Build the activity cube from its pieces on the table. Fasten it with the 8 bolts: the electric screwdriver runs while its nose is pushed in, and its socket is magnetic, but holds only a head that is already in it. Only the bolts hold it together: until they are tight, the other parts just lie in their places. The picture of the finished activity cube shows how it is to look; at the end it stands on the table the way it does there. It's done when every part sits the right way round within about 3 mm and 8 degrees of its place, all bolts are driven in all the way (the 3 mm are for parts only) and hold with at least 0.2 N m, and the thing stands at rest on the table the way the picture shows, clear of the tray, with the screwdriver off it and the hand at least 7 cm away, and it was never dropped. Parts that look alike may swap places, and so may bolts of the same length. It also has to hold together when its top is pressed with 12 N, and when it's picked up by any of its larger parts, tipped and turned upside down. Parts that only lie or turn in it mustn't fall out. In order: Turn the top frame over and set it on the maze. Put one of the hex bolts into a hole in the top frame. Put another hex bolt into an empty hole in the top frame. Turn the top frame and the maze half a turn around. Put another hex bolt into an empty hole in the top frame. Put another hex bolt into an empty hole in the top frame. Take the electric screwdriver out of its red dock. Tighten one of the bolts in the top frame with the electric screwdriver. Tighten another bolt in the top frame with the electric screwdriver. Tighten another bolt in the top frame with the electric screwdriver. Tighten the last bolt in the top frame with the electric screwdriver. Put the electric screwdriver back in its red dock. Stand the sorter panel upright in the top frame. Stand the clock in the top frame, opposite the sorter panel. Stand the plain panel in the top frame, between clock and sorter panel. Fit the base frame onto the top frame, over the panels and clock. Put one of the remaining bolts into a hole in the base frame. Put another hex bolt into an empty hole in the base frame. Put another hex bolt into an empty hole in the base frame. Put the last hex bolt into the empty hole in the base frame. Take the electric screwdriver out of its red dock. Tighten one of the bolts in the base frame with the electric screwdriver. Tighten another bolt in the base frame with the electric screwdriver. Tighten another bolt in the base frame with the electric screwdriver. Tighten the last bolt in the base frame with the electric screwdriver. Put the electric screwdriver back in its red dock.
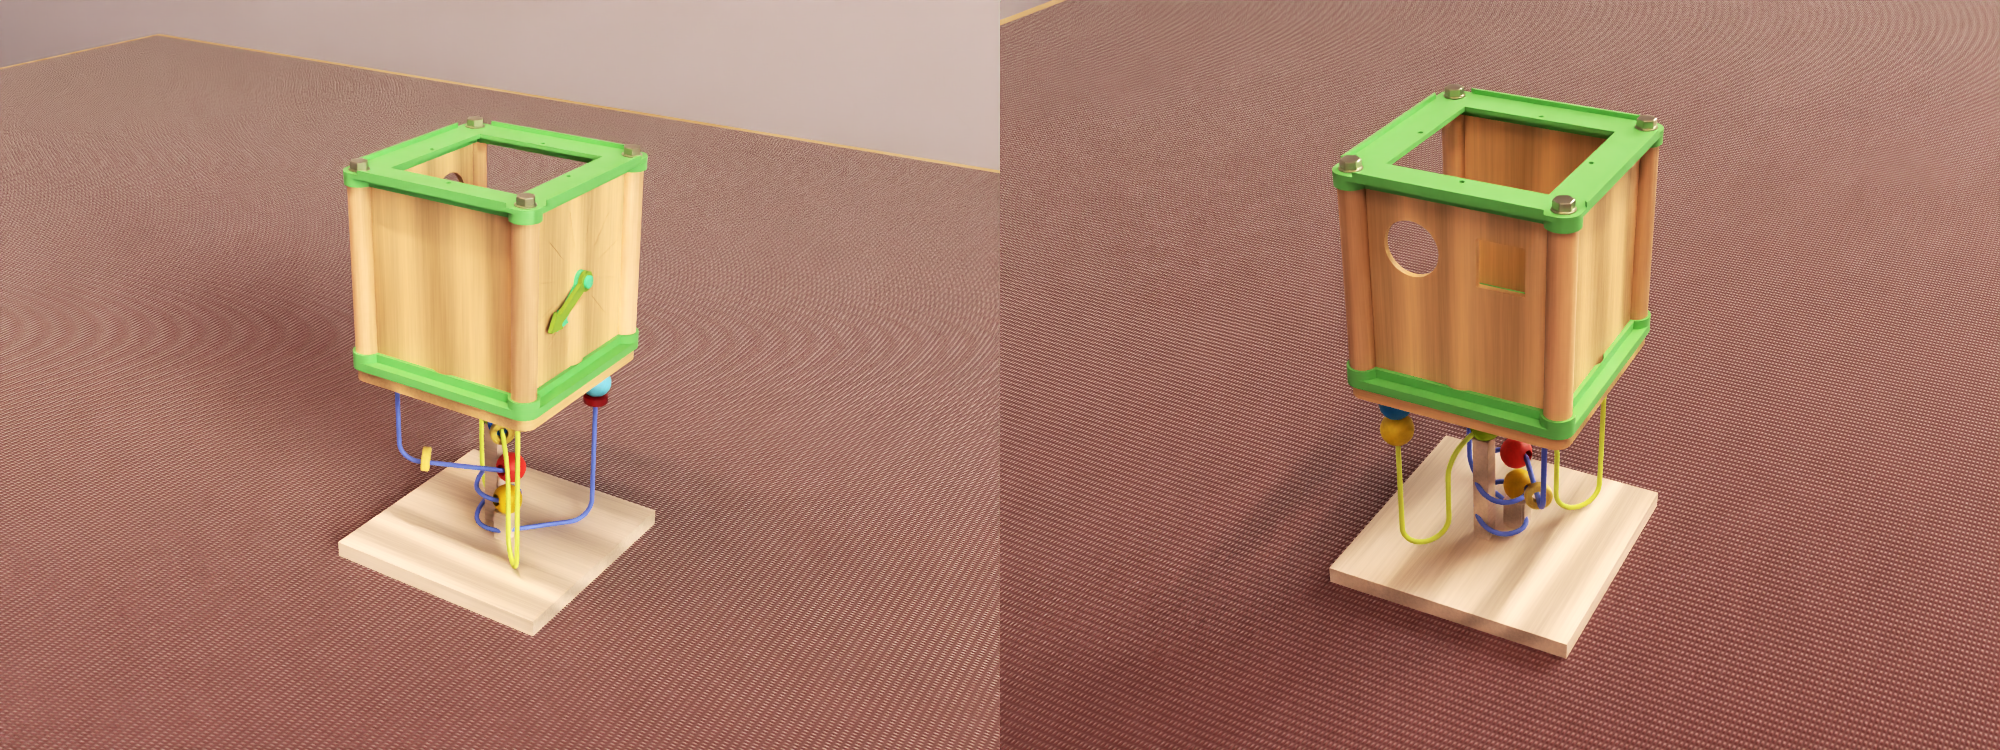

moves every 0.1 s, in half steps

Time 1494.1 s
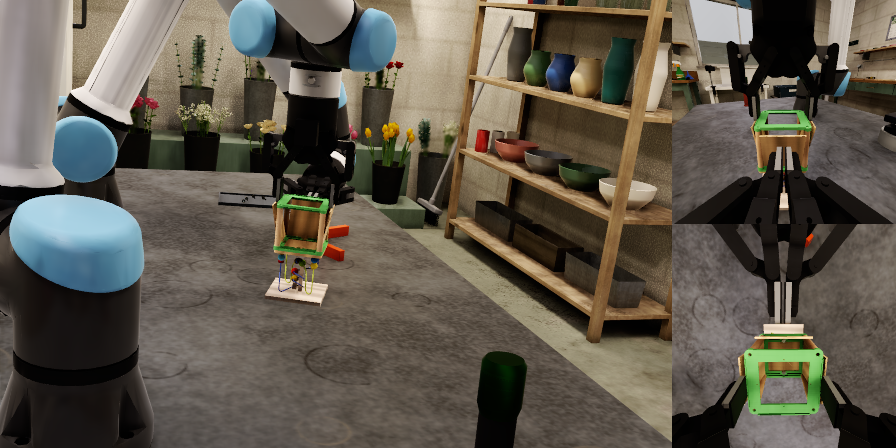C515 R496573547501600499599499489074 L498578565487509401401500513002

hold
hold
hold
hold
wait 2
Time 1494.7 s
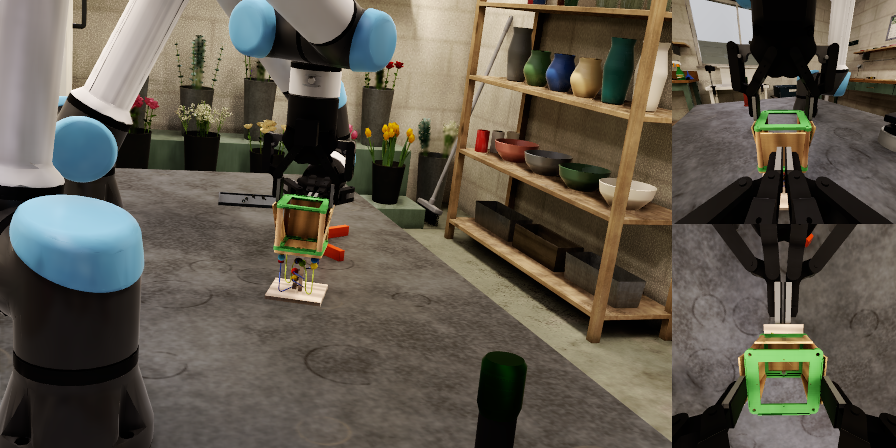C515 R496573547501600499599499489074 L498578565487509401401500513002

hold
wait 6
L501500497
R500502500502500499500 L500500496500498500500
L501500493
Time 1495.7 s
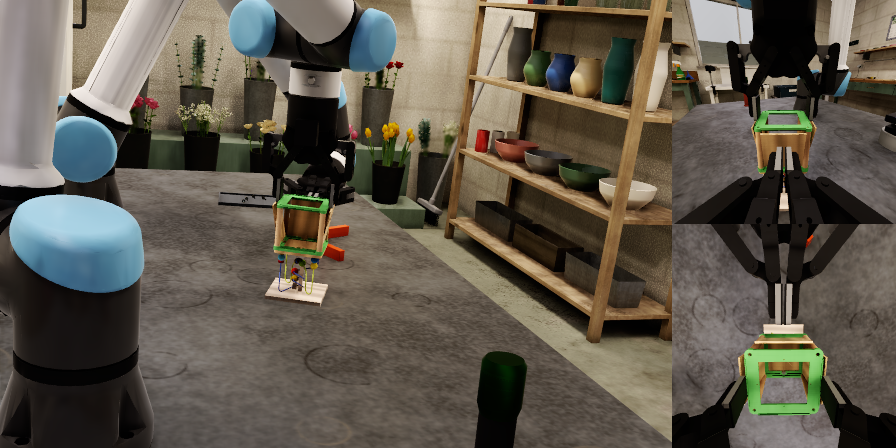C515 R496573547501600499599499489074 L498578565488509401401500512002

R500502500504500500500 L501500490
L501498488500498500500
R500502500504500500500 L499498489
R500502500505500502500 L500498491
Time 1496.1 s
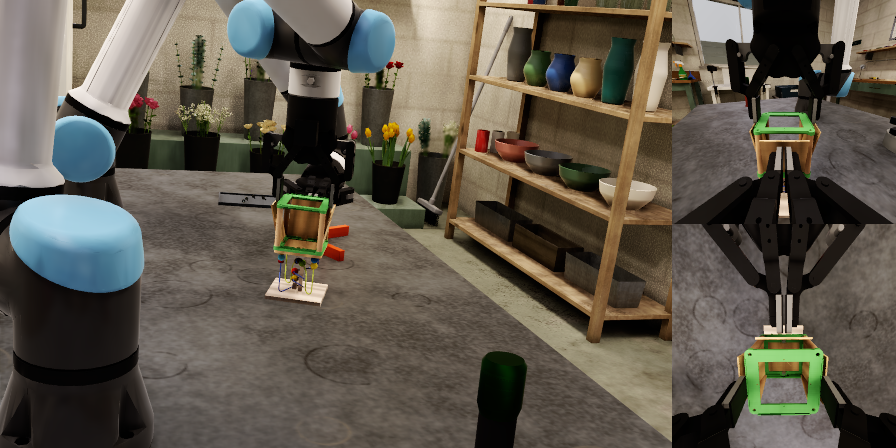C515 R496573547501600501599499489074 L498578563489509401401500511002

R500502500505500502500 L500500491
R500502500504500500500 L500500491
L500500491
L501500493
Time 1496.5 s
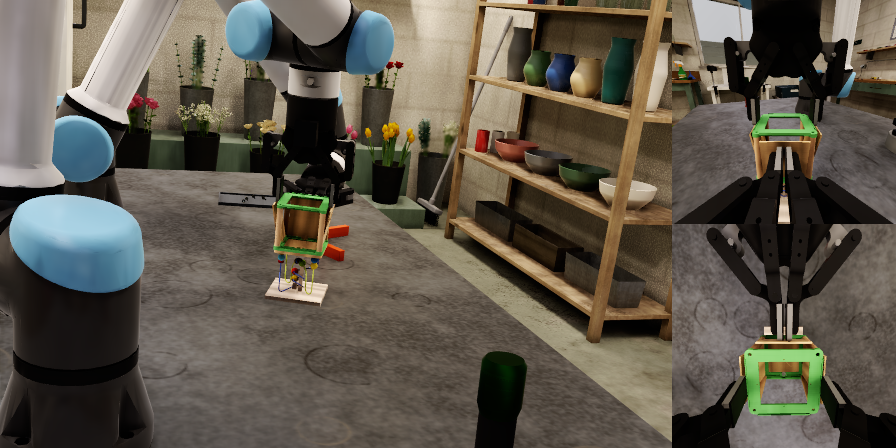C515 R496573547501600504599499489074 L498578561489509401401500511002

hold
hold
hold
hold
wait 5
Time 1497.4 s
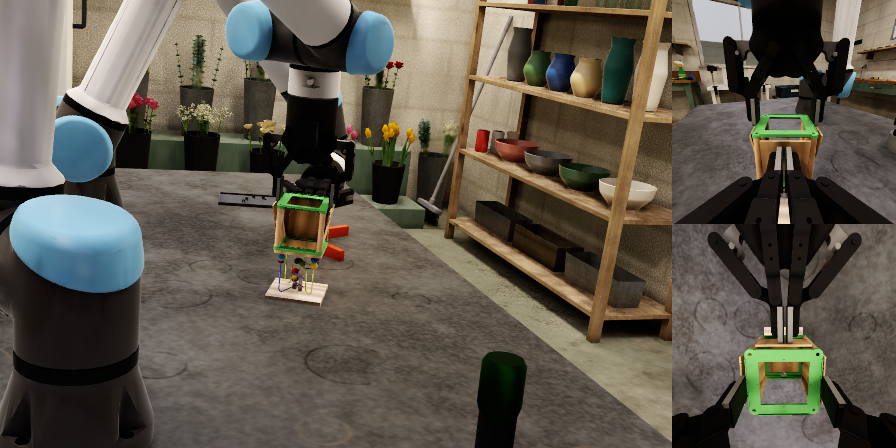C515 R496573547501600504599499489074 L498578560489509401401500511002

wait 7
R501500502498500501500
hold
R500498504498500501500
R501498506498500501500
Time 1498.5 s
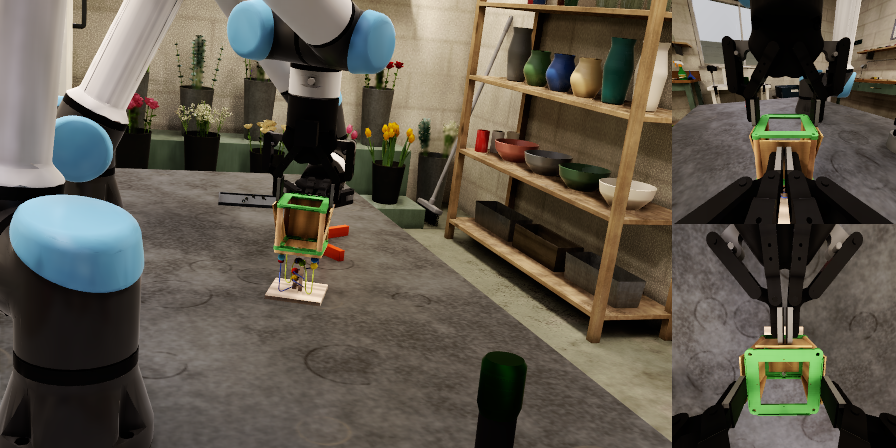C515 R496573547501600503599500488074 L498578560489509401401500511002

R501498506496500500500
hold
hold
R501500502
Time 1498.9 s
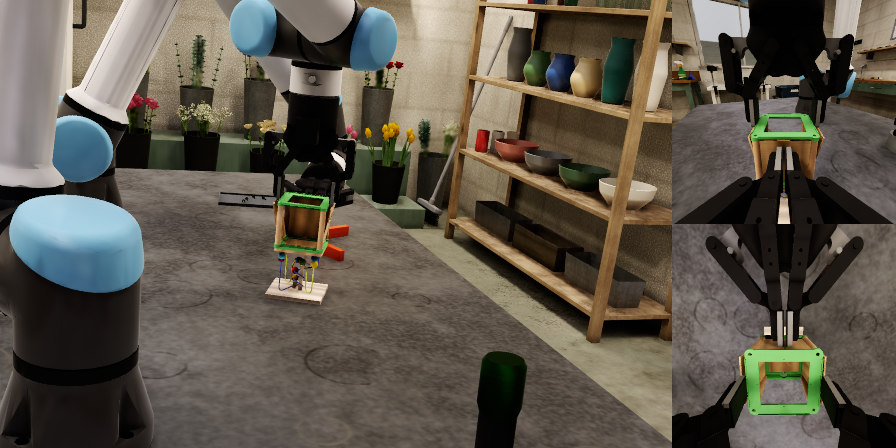C515 R497573548501600500599500488074 L498578560489509401401500511002

R501500502498500501500
R500502500496500500500
R500504500494500501500
R500504500494500501500
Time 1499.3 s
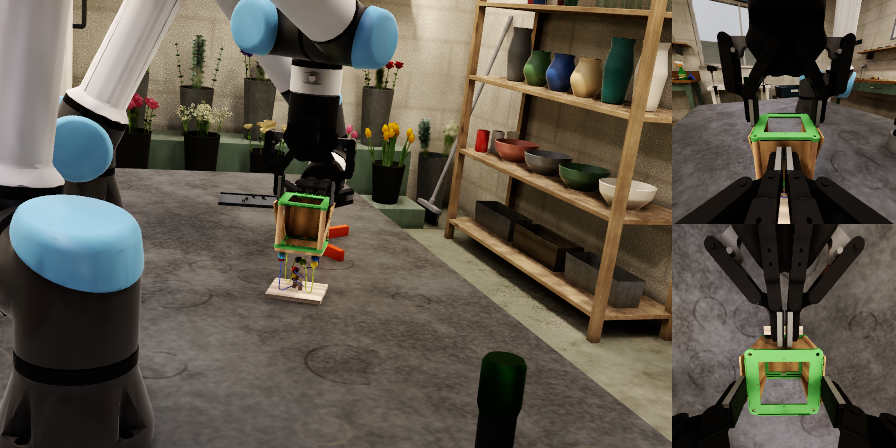C515 R497573548500600498599499489074 L498578560489509401401500511002

L499500498
hold
hold
L498500496
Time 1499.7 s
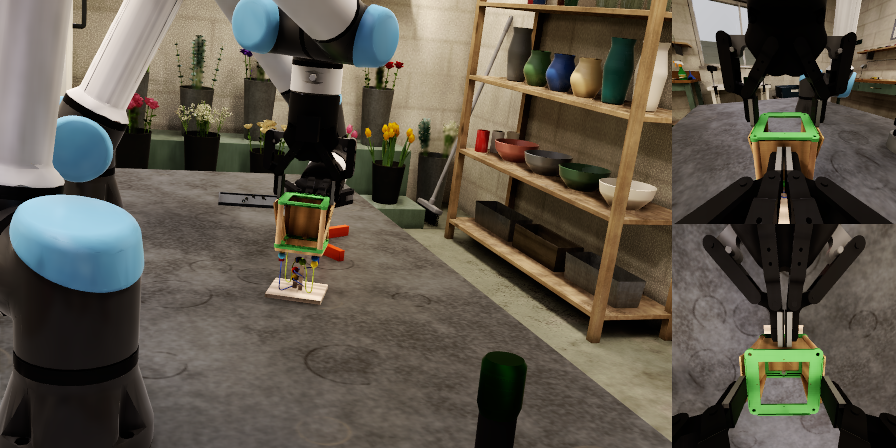C515 R497572548500600497599499489074 L498578560489509401401500511002

hold
L500500496
hold
hold
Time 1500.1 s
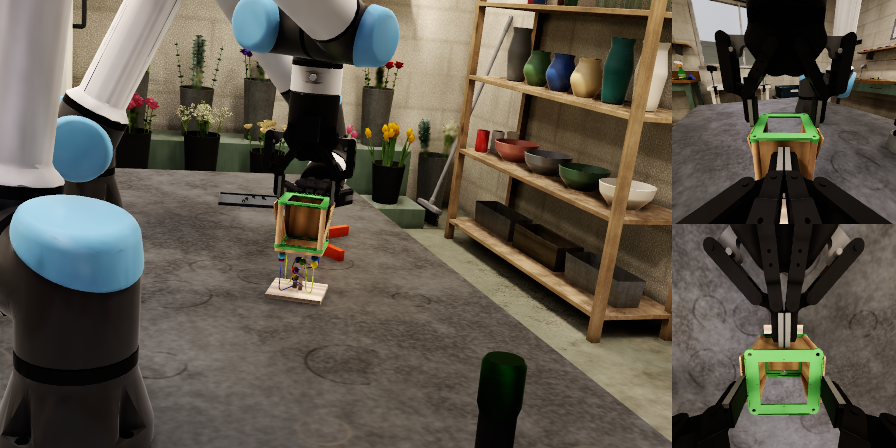C515 R497572548500600497599499489074 L498578560489509401401500511003

L498500496
hold
L500500496
hold
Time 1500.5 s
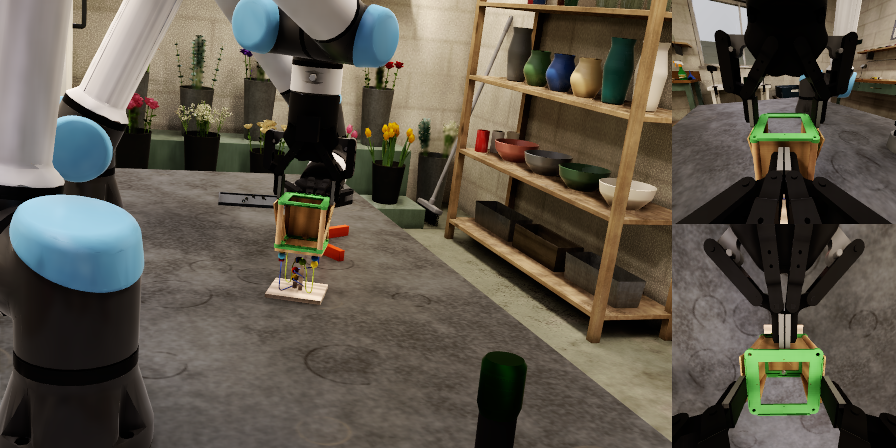C515 R497572548500600497599499489074 L498578560489509401401500511000

R500506500498500501500
R500502500 L500500500
R498502501498500501500 L500500504
R500502500 L501500511
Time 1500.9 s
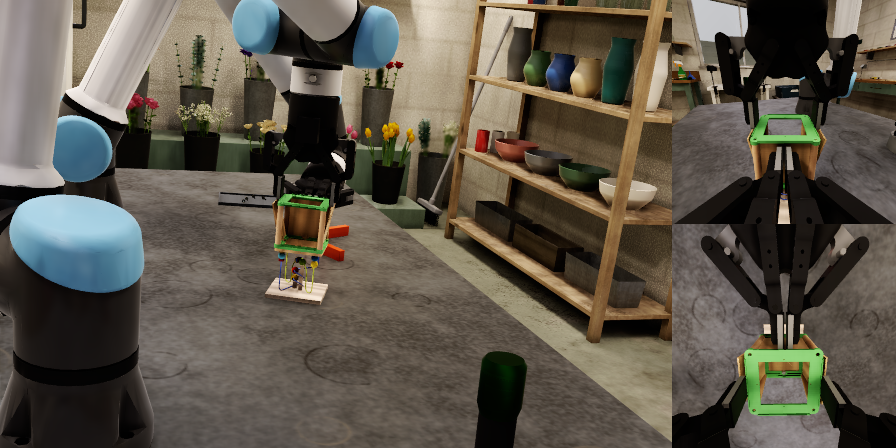C515 R496573548500600496599499489074 L498578560489509401401500511002

R500502496500500500500 L502500517
R499502494503500501500 L502500521
R497502495503500501500 L501498522
R498504496503500501500 L502498520
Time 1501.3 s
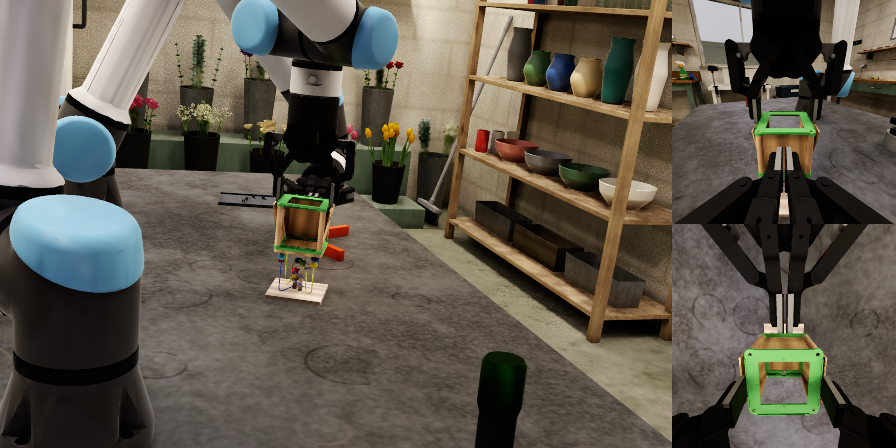C515 R496573547500600497599500489074 L499578563489509401401500511002

L501500515
R499502498 L501500511
hold
hold
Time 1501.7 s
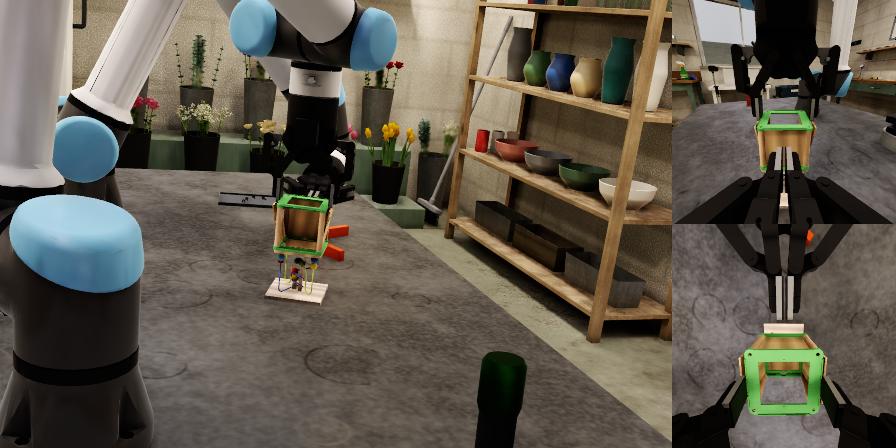C515 R496573547500600499599500489074 L499578566489509401401500511002

hold
R499502498500500500500
hold
hold
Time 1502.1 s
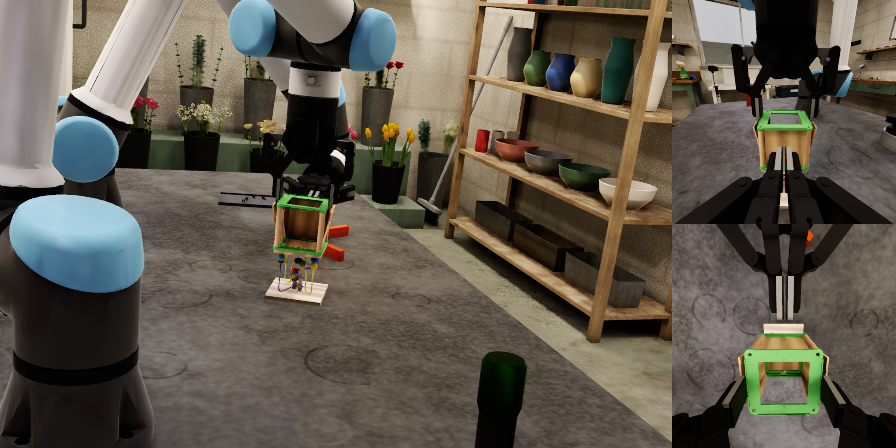C515 R496573547501600499599499489074 L499578566489509401401500511002

R498502501
hold
hold
hold
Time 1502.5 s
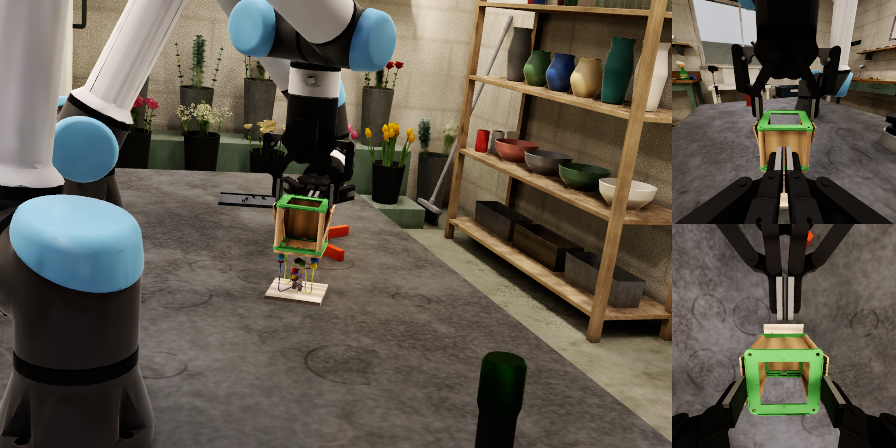C515 R496573547501600499599499488074 L499578566489509401401500511002

hold
hold
hold
hold
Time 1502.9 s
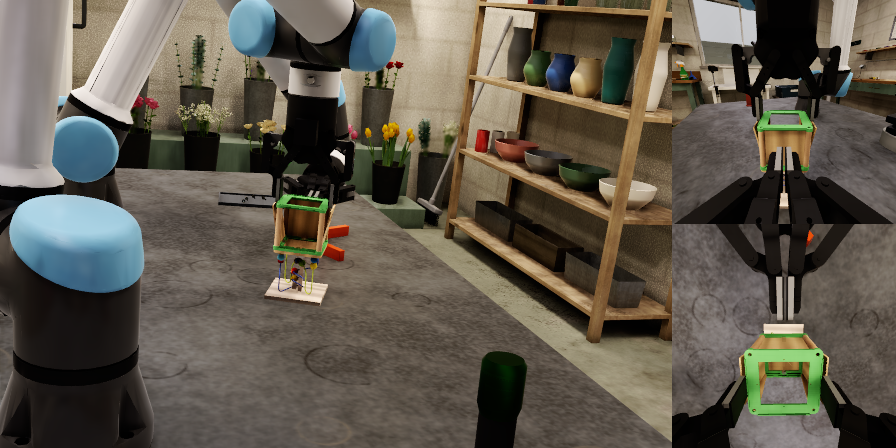C515 R496573547501600499599499488074 L499578566489509401401500511002

hold
hold
hold
hold
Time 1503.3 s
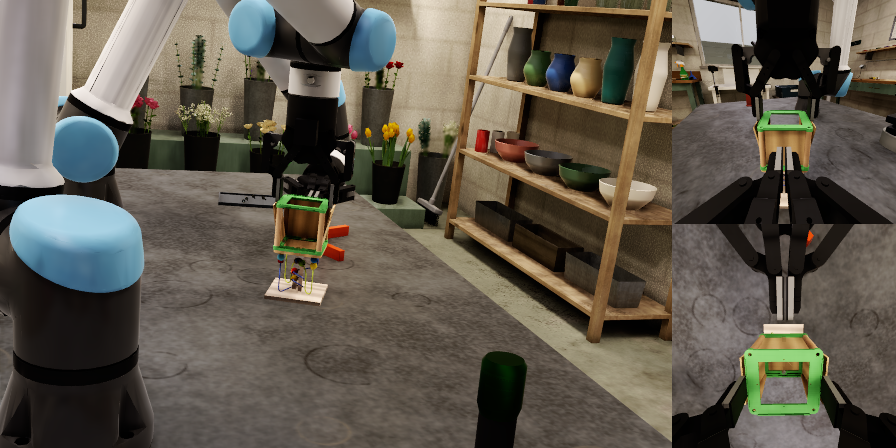C515 R496573547501600499599499488074 L499578566489509401401500511002

hold
hold
hold
hold
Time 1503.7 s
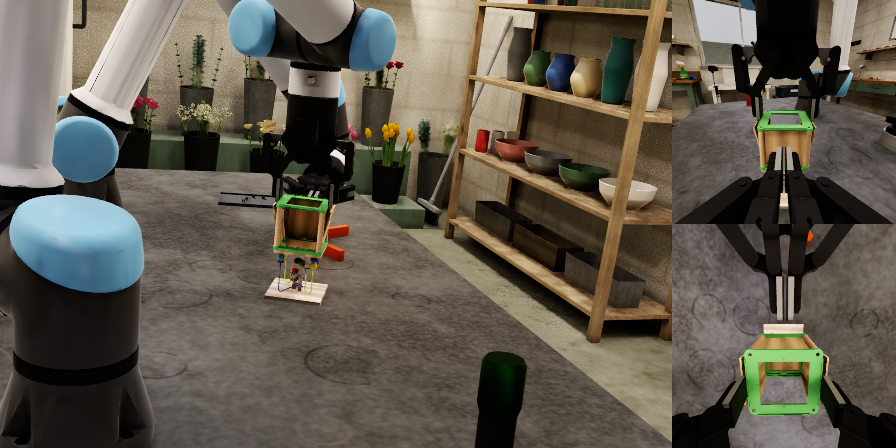C515 R496573547501600499599499488074 L499578566489509401401500511002

hold
hold
hold
R500502500
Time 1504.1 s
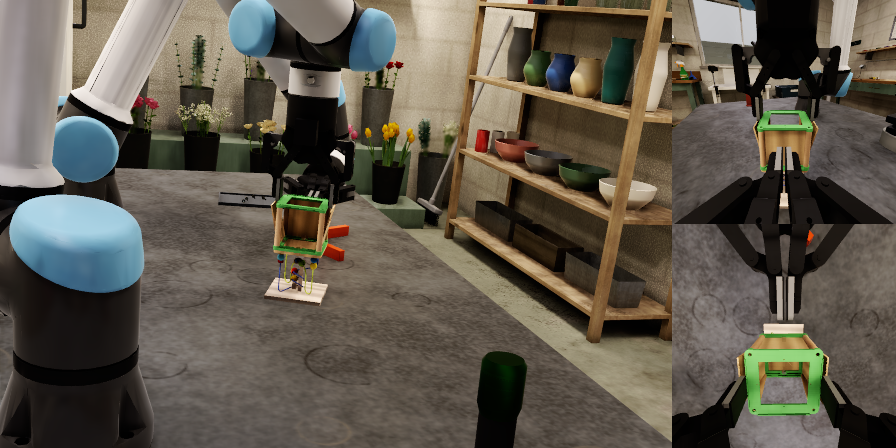C515 R496573547501600499599499488074 L499578566489509401401500511002

hold
hold
hold
hold
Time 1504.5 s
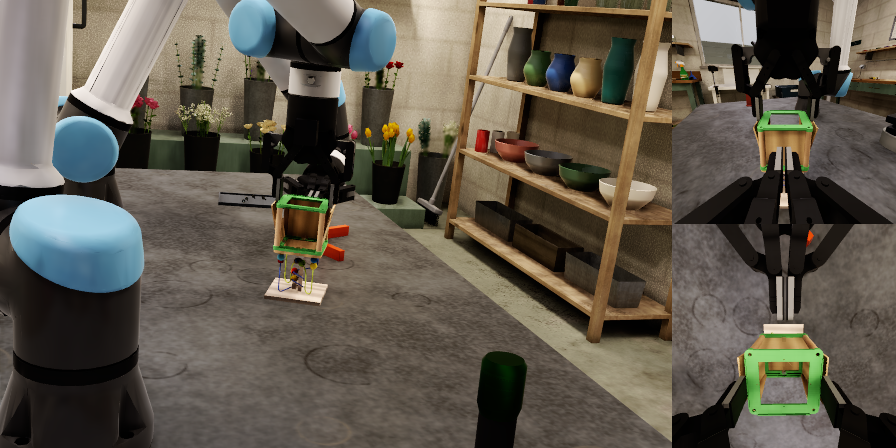C515 R496573547501600499599499488074 L499578566489509401401500511002

hold
hold
hold
hold
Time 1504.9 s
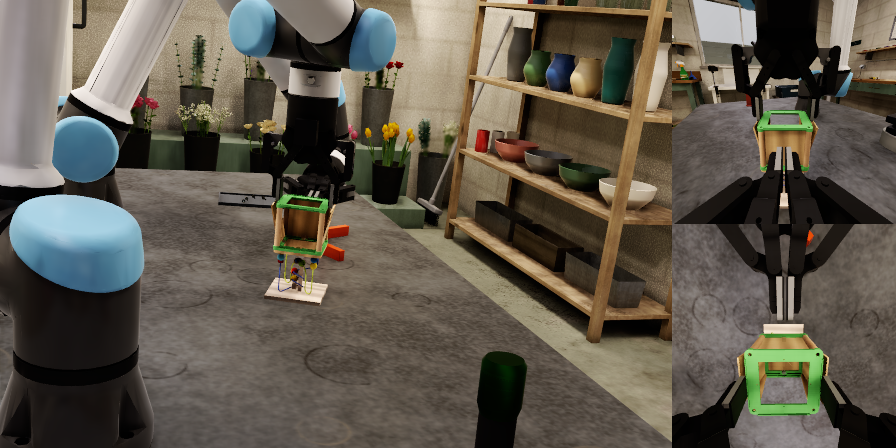C515 R496573547501600499599499489074 L499578566489509401401500511002

hold
hold
hold
hold
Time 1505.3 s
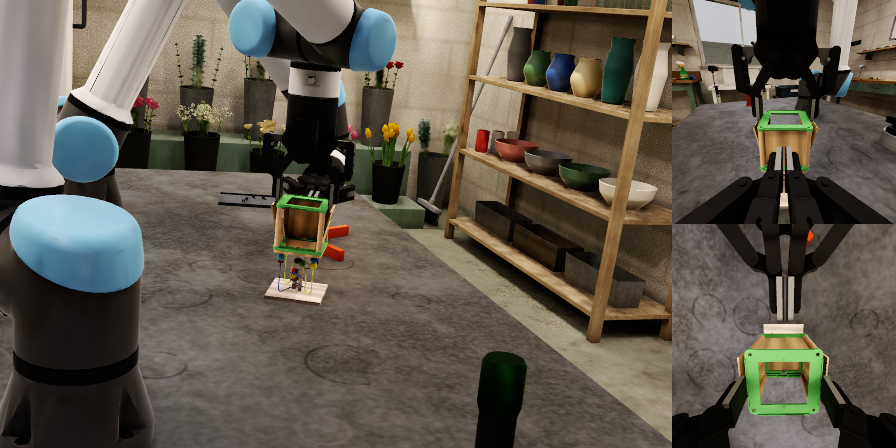C515 R496573547501600499599499489074 L499578566489509401401500511002

hold
hold
hold
hold
